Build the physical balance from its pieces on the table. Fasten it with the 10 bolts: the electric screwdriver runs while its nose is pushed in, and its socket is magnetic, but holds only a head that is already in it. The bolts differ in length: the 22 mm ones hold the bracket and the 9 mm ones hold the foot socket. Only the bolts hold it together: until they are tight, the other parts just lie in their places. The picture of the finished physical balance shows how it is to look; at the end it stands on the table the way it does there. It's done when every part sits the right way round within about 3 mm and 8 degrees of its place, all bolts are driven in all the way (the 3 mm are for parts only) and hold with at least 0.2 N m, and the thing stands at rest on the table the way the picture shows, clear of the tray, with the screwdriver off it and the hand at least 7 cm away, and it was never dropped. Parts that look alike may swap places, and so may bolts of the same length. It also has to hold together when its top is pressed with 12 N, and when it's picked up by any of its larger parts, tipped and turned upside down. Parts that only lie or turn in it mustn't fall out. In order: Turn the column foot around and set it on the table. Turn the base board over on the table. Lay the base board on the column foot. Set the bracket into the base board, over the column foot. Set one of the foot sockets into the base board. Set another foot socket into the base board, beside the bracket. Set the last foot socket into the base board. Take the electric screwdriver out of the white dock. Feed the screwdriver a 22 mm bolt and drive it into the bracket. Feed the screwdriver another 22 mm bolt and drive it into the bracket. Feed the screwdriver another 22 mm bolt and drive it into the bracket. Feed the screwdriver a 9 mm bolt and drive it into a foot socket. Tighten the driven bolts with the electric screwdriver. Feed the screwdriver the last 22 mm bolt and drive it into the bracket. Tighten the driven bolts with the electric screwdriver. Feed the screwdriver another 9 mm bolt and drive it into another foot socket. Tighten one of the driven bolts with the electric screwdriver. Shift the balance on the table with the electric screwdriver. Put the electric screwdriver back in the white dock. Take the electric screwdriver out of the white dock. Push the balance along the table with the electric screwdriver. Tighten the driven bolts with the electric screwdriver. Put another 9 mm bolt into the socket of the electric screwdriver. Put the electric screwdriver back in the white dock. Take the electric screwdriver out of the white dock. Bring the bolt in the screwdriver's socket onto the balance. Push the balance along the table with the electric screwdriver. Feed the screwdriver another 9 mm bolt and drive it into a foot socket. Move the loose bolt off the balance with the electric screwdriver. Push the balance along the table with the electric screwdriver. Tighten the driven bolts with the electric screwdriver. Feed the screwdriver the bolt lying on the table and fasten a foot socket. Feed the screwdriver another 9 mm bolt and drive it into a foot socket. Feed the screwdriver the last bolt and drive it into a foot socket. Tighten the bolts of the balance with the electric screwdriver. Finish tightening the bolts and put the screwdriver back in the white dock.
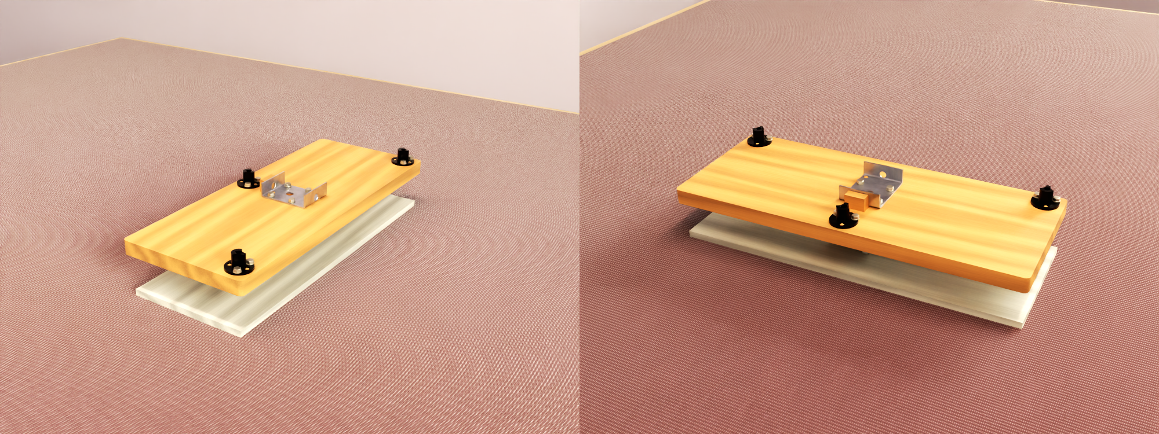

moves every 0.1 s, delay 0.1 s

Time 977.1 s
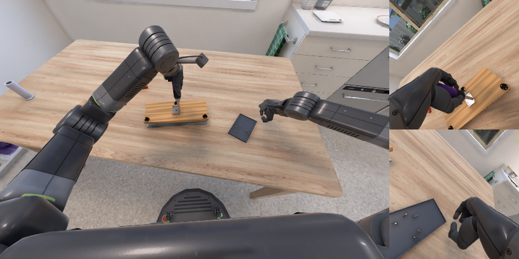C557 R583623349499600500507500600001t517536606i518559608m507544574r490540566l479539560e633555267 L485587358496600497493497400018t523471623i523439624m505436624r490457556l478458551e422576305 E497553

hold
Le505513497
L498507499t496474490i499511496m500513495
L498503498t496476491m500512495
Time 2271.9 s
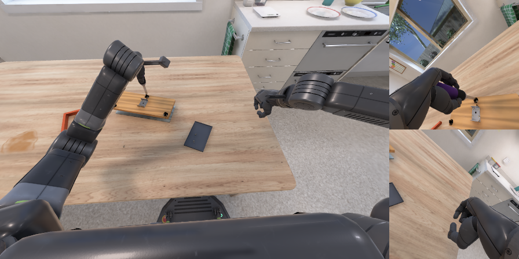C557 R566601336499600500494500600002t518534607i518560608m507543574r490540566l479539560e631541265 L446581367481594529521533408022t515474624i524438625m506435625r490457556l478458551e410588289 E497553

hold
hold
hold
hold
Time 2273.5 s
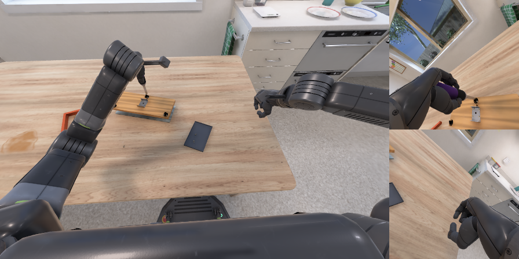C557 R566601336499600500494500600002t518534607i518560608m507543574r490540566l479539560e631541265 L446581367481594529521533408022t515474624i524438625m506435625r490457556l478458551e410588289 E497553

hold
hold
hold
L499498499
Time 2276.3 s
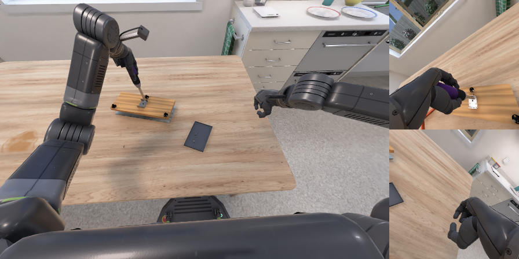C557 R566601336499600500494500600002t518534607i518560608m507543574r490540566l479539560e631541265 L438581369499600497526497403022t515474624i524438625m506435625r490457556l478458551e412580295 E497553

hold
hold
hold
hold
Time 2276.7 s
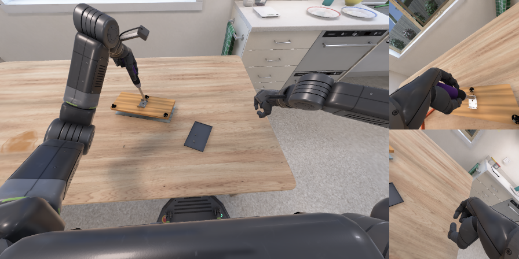C557 R566601336499600500494500600002t518534607i518560608m507543574r490540566l479539560e631541265 L438581369499600497526497403022t515474624i524438625m506435625r490457556l478458551e412580295 E497553

hold
hold
hold
hold
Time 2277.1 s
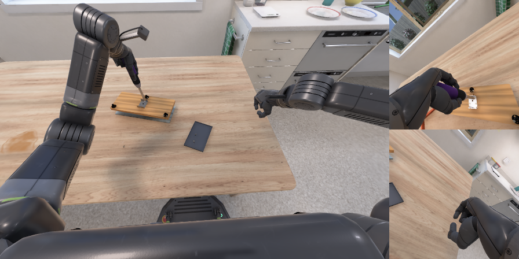C557 R566601336499600500494500600002t518534607i518560608m507543574r490540566l479539560e631541265 L438581369499600497526497403022t515474624i524438625m506436625r490457556l478458551e412580295 E497553

hold
hold
hold
hold
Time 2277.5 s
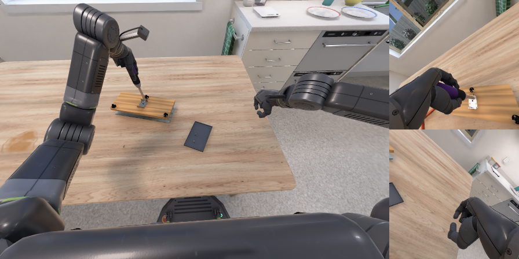C557 R566601336499600500494500600002t518534607i518560608m507543574r490540566l479539560e631541265 L438581369499600497526497403022t515474624i524438625m506435625r490457556l478458551e412580295 E497553

hold
hold
hold
hold
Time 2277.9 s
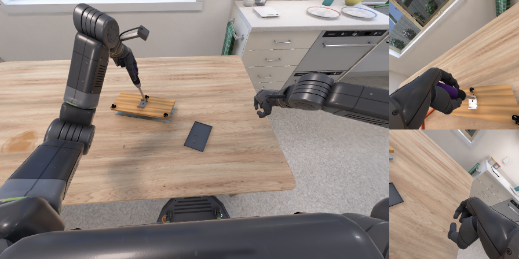C557 R566601336499600500494500600002t518534607i518560608m507543574r490540566l479539560e631541265 L438581369499600497526497403022t515474624i524438625m506435625r490457556l478458551e412580295 E497553

hold
hold
hold
hold
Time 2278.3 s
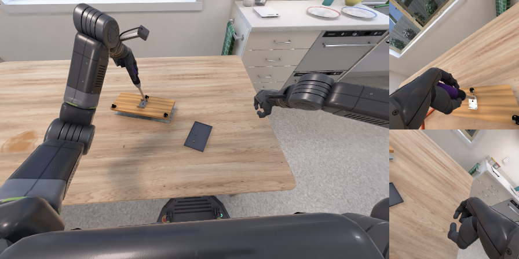C557 R566601336499600500494500600002t518534607i518560608m507543574r490540566l479539560e631541265 L438581369499600497526497403022t515474624i524438625m506435625r490457556l478458551e412580295 E497553

L499500499
L499503498
L500505499
L500506500
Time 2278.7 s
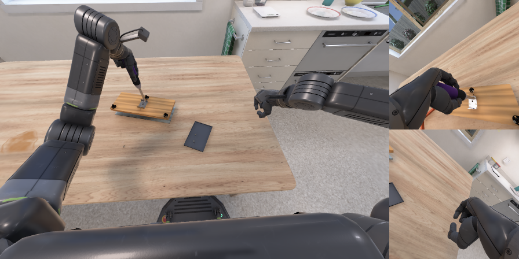C557 R566601336499600500494500600002t518534607i518560608m507543574r490540566l479539560e631541265 L438582369499600497526497403022t515474624i524438625m506436625r490457556l478458551e412581294 E497553

L500505501
L500504501e498500498
L500502500
L499501499
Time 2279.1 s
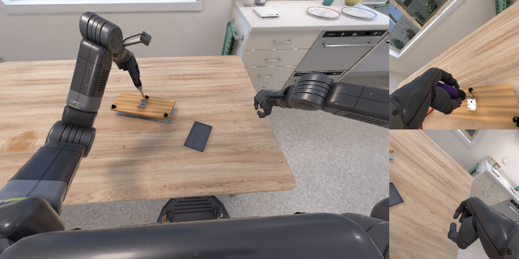C557 R566601336499600500494500600002t518534607i518560608m507543574r490540566l479539560e631541265 L438585370499600497526497403022t515474624i524438625m506436625r490457556l478458551e411582293 E497553

L499501499
hold
hold
Li497510497
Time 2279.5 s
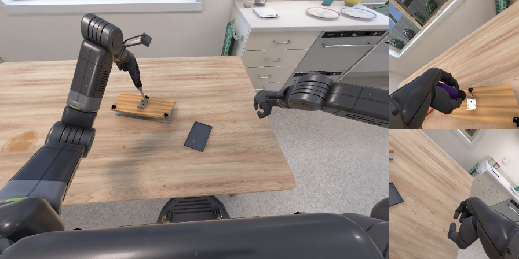C557 R566601336499600500494500600002t518534607i518560608m507543574r490540566l479539560e631541266 L438585370499600497526497403022t515474624i524439625m506436624r490457556l478458551e411582294 E497553

hold
Lt503473491i497511496m500514494
L499504498t503469488i498514495m500516492
L499509498
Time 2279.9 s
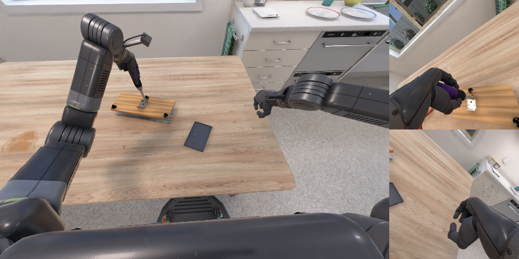C557 R566601336499600500494500600002t518534607i518560608m507543574r490540566l479539560e631541266 L438585370499600497526497403022t515474624i523438625m506436624r490457556l478458551e411582294 E497553

L499511498
L499510499
L499510499t503468488
Lm498514495
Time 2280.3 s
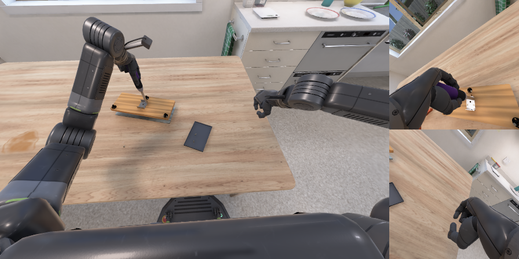C558 R564606335499600500493500600002t518534607i518560608m507543574r490540566l479539560e629546265 L436591368499600497527498404022t515475624i524440625m507436624r490457556l478458551e410588291 E497553

Li498513495
L498508500m499515494
hold
Li497514494m500513494
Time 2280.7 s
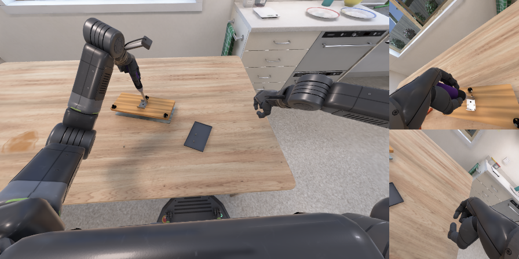C558 R564606335499600500493500600002t518534607i518560608m507543574r490540566l479539560e629546265 L436592368498600497527498404021t520474624i524439625m506437624r490457556l478458551e410588291 E497553

L500508499t492472489m500514494
L499508498t484482492i498513494m500515493r500499500
L498509497t483482492i498513495
L498510497t483481492i498512495
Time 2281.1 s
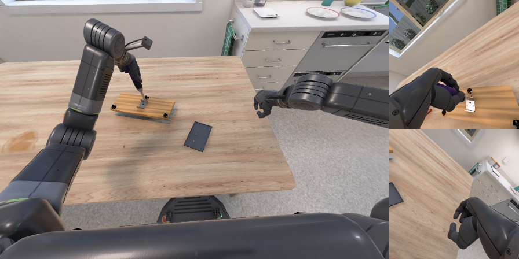C557 R565601336499600500494500600002t518534607i518560608m507543574r490540566l479539560e631541266 L438587371499600499526499403010t528465622i523442624m507438624r489457556l478458551e411584293 E497553

Lt482480492i498511496
L498511498t481480491
Lt480480491
Li498510496
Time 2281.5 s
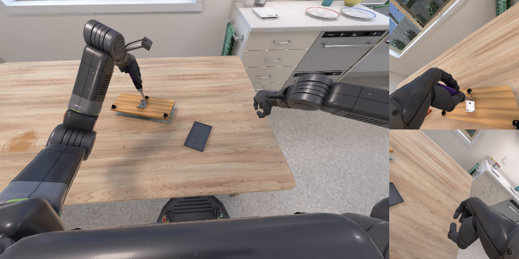C558 R563606335499600500493500600002t518534607i518560608m507543574r490540566l479539560e629546265 L436592368499600499527500404010t527465622i523443624m507438624r489457556l478458551e409589290 E497553

hold
Li498509496
hold
hold
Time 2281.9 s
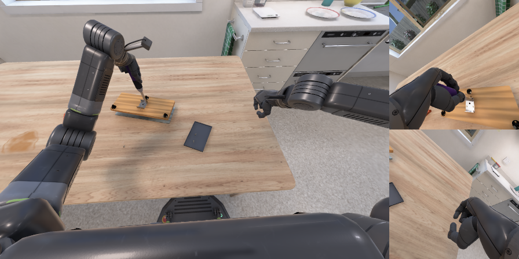C558 R563606335499600500493500600002t518534607i518560608m507543574r490540566l479539560e629546265 L437592369500600499526499404010t526465622i523443624m507437624r489457556l478458551e409589290 E497553

Le507508499
L497509497t480482492i499507497m499514494
L497505497t492482493m498511496
L497502498t492483493
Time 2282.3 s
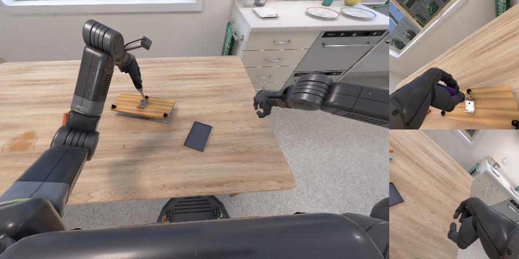C558 R563606335499600500493500600002t518534607i518560608m507543574r490540566l479539560e629545265 L437592368500600499526499404010t526465622i523443624m507437624r489457556l478458551e411590290 E497553

L497500498t492484494m499511496
L498500497t491485494
L498501497t490482494i498511497m500514495
hold
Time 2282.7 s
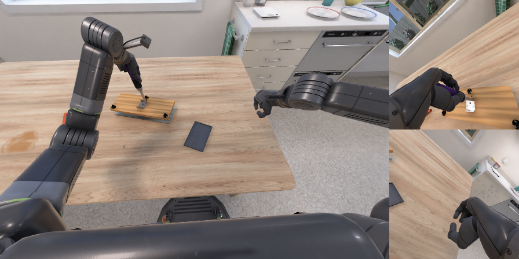C557 R565601336499600500494500600002t518534607i518560608m507543574r490540566l479539560e631541266 L439586370500600498526499403010t528465622i524442624m506437625r489457556l478458551e413585293 E497553

Li498510497
hold
Lt493485495i498508497m500511496
Lt496494498i499503499m500505498
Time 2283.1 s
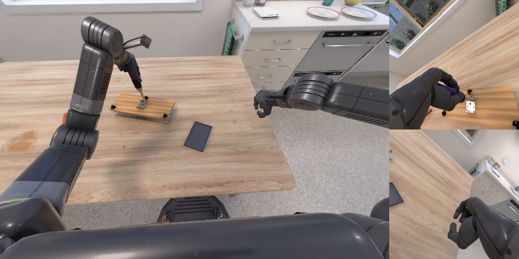C557 R565601336499600500494500600002t518534607i518560608m507543574r490540566l479539560e631541266 L439586370500600498526499403009t528465622i523443624m506438625r489457556l478458551e413585293 E497553

Lt500501500i500499500m500499500
hold
Lt499502500i500499500m500498500
Lt498502500i500498500m500498500
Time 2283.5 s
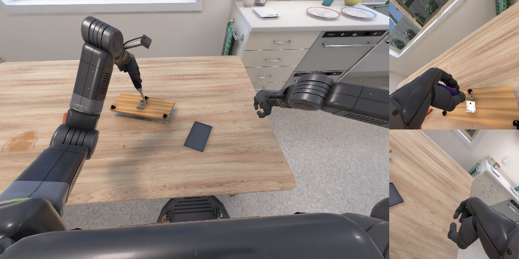C557 R566601336499600500494500600002t518534607i518560608m507543574r490540566l479539560e631541266 L438586370499600498526498403012t529466622i524441625m506436625r489457556l478458551e413585293 E497553

Lt497505501i500495500m500496500
Lt492510502i500488500m500494500r500502505l500501501
Lt487511502i500489500l501502505
Lt485510501i500494500r501502509l501502506
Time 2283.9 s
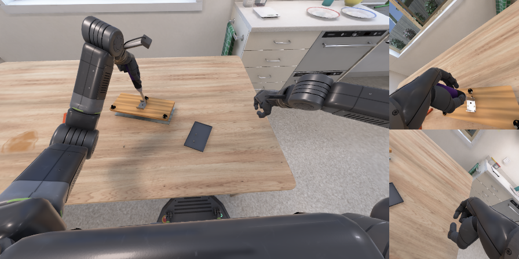C557 R566601336499600500494500600002t518534607i518560608m507543574r490540566l479539560e631541266 L438586370498600497526498403028t525475624i524433625m506431625r489458558l478459552e413584293 E497553

Lt487506500r501501509
Lt491503500i500500501r501500509l500500503
Lt494501500r500500507l500500502
Lt497499500r500500506
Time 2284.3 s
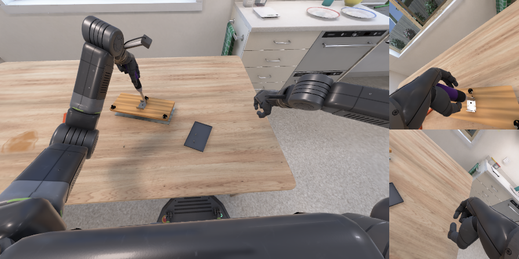C557 R566601336499600500494500600002t518534607i518560608m507543574r490540566l479539560e631541266 L438586370498600497526498403039t510483624i524429626m506429625r490459567l478460558e413584293 E497553

Lt500498500
Lt502497500r501500503l500501501
Lt503497500
Lt503496500
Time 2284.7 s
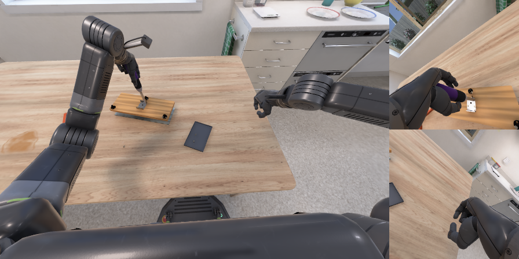C557 R566601336499600500494500600002t518534607i518560608m507543574r490540566l479539560e631541266 L438586370498600497526498403037t511481624i524429626m506429625r490459570l478461559e413584293 E497553

Lt503497500r500500501l501500500
Lt502497500
Lt502497500
Lr501500500
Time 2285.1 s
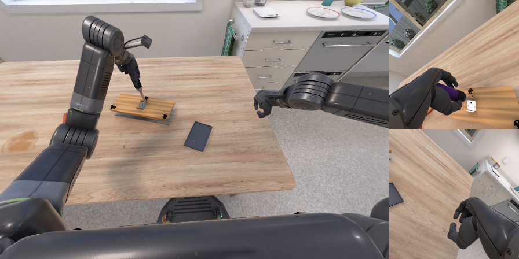C557 R566601336499600500494500600002t518534607i518560608m507543574r490540566l479539560e631541266 L438586370498600497526498403035t514479625i524429626m506429625r490459570l479461559e413584293 E497553

hold
Lr500501499
Lt501497499r500501499
Lr500501498
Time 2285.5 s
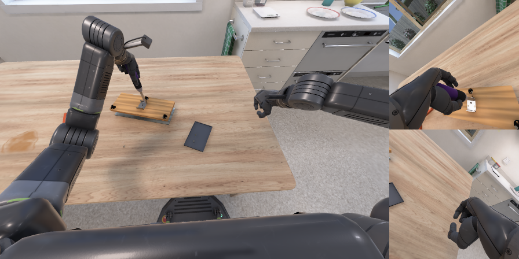C557 R566601336499600500494500600002t518534607i518560608m507543574r490540566l479539560e631541266 L438586370498600497526497403034t515479625i524429626m506429625r490460569l479461559e413584293 E497553

Lr500501498
Lr500501497
Lt500497500
Lr500500497
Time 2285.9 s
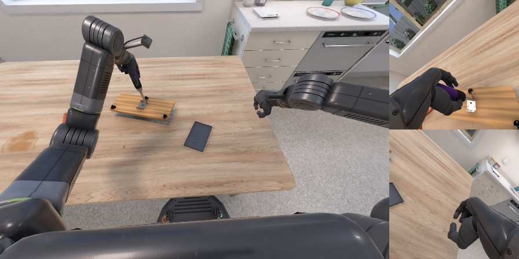C557 R566601336499600500494500600002t518534607i518560608m507543574r490540566l479539560e631541266 L438586370498600497526497403034t516478624i524429626m506429625r490460568l479461559e413584293 E497553

Lr500500497
Lr501500497
L500501499r501500497
Lt499496500
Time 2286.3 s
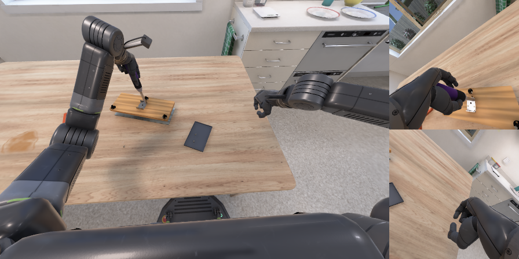C557 R566601336499600500494500600002t518534607i518560608m507543574r490540566l479539560e631541266 L438586370498600497526497403034t516478624i524429626m506429625r490460567l479461559e413584293 E497553

L499500498498500500500r500500497
L498499496495500502500
L497498496494500502500
hold
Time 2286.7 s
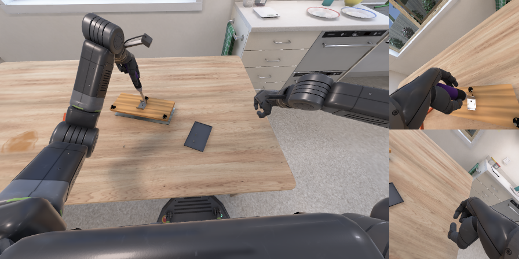C557 R566601336499600500494500600002t518534607i518560608m507543574r490540566l479539560e631541266 L438586369497600493526494404032t515477625i524429626m506429625r490460565l479461559e413583294 E497553

L499499499t499499499
L500500499
L499501499t499500500r500501500
L499502499
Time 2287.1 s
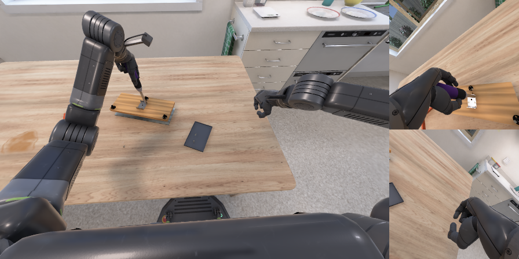C557 R566601336499600500494500600002t518534607i518560608m507543574r490540566l479539560e631541266 L438586369496599491526492404032t515476624i524429626m506429625r490460564l479461559e414582295 E497553

Lt500501500r500500501
hold
hold
hold
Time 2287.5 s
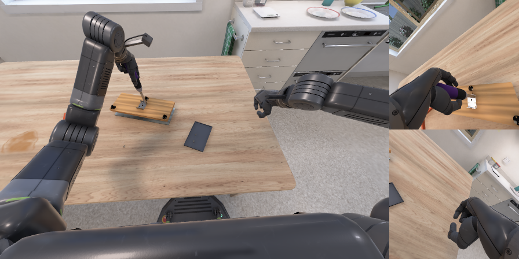C557 R566601336499600500494500600002t518534607i518560608m507543574r490540566l479539560e631541266 L438586369496600491526492404033t515477624i524429626m506429625r490460565l479461559e414582295 E497553

Lr500500501
Lt500501500
hold
hold
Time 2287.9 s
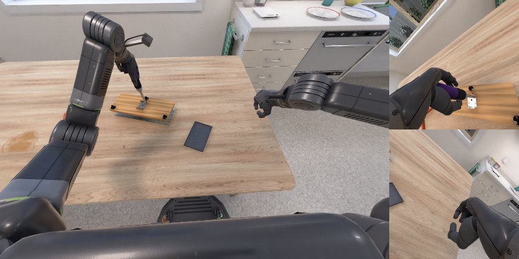C557 R566601336499600500494500600002t518534607i518560608m507543574r490540566l479539560e631541266 L438586369496600491526492404034t515478624i524429626m506429625r490460566l479461559e414582295 E497553

hold
Li500501500m500501500
Lt500496500i500503500m500502500r500499500
L499501498t501491499i499505499m500504499r500500497l500500498
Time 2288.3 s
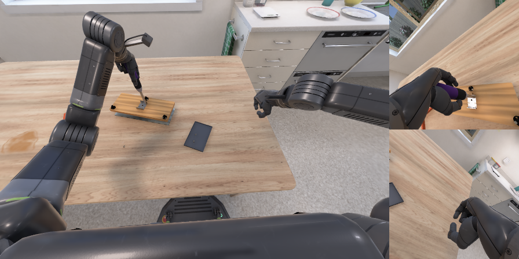C557 R566601336499600500494500600002t518534607i518560608m507543574r490540566l479539560e631541266 L438586369496600491526492404034t515478624i524430626m506430625r490460566l479461559e414582295 E497553

Lt501485497i499508498m500506498r500500497l500500497
L499501498t502478494i499510497m500509497r500500497
Lt502478493i499509497m500508497r500500497l501499497
Lt502477493i499511497m500509497
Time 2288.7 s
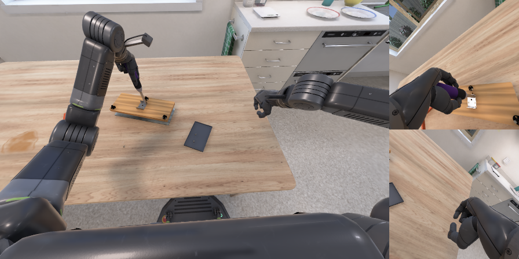C557 R566601336499600500494500600002t518534607i518560608m507543574r490540566l479539560e631541266 L438586369496599491526492404024t516473624i523435625m506434624r490460563l479461557e414582295 E497553

Lr500500497l501499498
Ll500500498
Lm499509497r500500497l500500498
Ll500500498
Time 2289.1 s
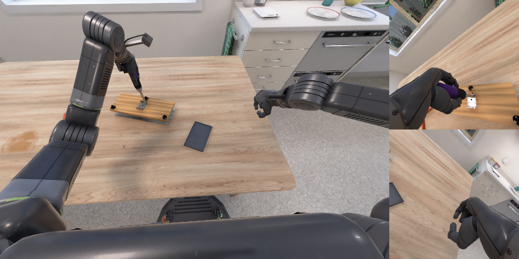C557 R566601336499600500494500600002t518534607i518560608m507543574r490540566l479539560e631541266 L438586369496599491526492404023t515473624i524435625m506434624r490460560l479460554e414582295 E497553

Lr500499497l500499498
hold
hold
Lr500499498l500499499e509507500
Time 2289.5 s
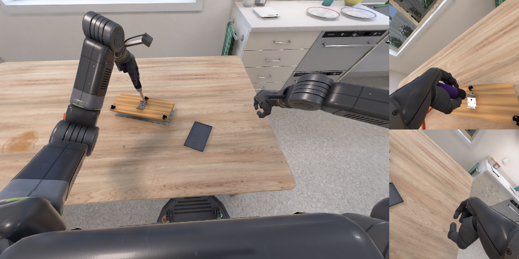C557 R566601336499600500494500600002t518534607i518560608m507543574r490540566l479539560e631541266 L438586369496599491526492404023t515473624i524436625m506435624r490460558l478459552e414582295 E497553

L498501499
L495501499499500497500
L491500501499500495500r500499499
L487500502498500492500
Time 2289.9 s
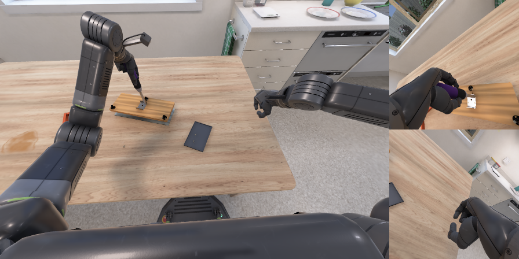C557 R566601336499600500494500600002t518534607i518560608m507543574r490540566l479539560e631541266 L437586369498599490526491404023t515473624i524435625m506434624r490459557l478458551e416584295 E497553

L485500503498500490500r500499499
L484501502498500489500t502477492
L484502502498500489500r500499499
L484503502498500489500
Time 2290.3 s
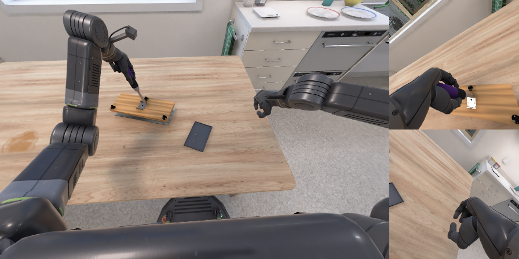C557 R566601336499600500494500600002t518534607i518560608m507543574r490540566l479539560e631541266 L432586370511598487524484404023t515473624i524436625m506435624r490458557l478458551e414583294 E497553

L484503502498500489500r500499499
L483503502498500489500
L484504502498500489500r500499499
L485504502499500490500
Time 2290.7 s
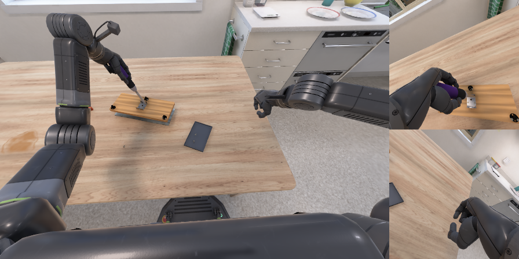C557 R566601336499600500494500600002t518534607i518560608m507543574r490540566l479539560e631541266 L426587371526595483521478405023t515473624i524435625m506434624r490458557l478458551e412583294 E497553

L487502501499500492500
L491498500499500495500
L495493500
L497486499
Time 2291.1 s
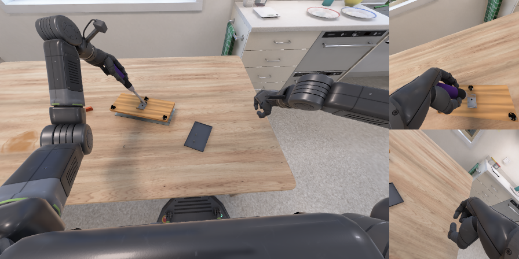C557 R566601336499600500494500600002t518534607i518560608m507543574r490540566l479539560e631541266 L423588372535592481518473405023t515473624i524435625m506434624r490458557l478458551e410581293 E497553

L497482499
L498482499
L499486500
L499492499
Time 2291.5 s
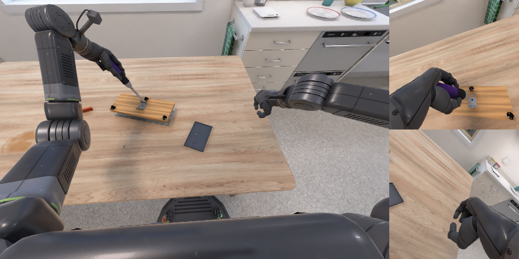C557 R566601336499600500494500600002t518534607i518560608m507543574r490540566l479539560e631541265 L422582372535592482519474405023t515473624i524435625m506434624r490458557l478458551e410579294 E497553

hold
hold
hold
hold
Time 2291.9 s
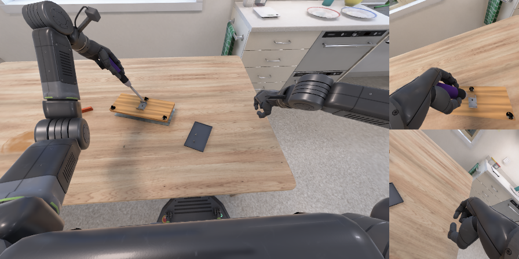C557 R566601336499600500494500600002t518534607i518560608m507543574r490540566l479539560e631541265 L422582372535592482519474405023t515473624i524435625m506434624r490458557l478458551e410578295 E497553

L500498499
L501497499501499501500
L504496498501499504500
L508495495503499509500
